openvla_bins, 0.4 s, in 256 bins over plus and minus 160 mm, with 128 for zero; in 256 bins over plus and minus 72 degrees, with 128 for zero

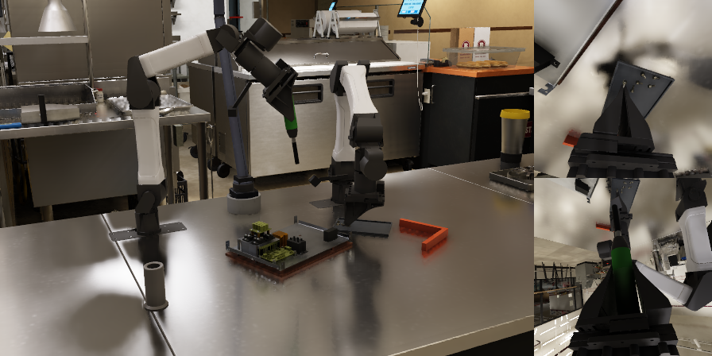R 56 -155 1458, 75 63 20, -3 -26 96, 30. L 211 115 1540, 1 96 29, 18 -28 94, 1. Camera 1307, -2 -96 -26

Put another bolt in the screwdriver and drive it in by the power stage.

128 128 128 128 128 128 69 118 117 130 130 128 138 0
